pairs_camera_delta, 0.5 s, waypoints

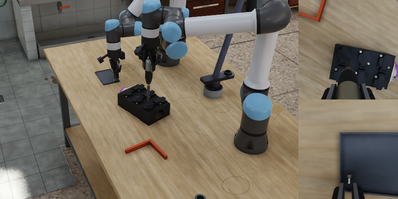R -181 -139 2270, 4 90 44, -42 -38 82, 10. L -1 -152 1859, -4 84 54, -80 -35 48, 34. Camera 1946, 2 -83 -55

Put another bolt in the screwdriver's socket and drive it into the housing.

R: position x=+1 y=+0 z=-1 grip=-1 | L: position x=+0 y=+4 z=+5 grip=-9
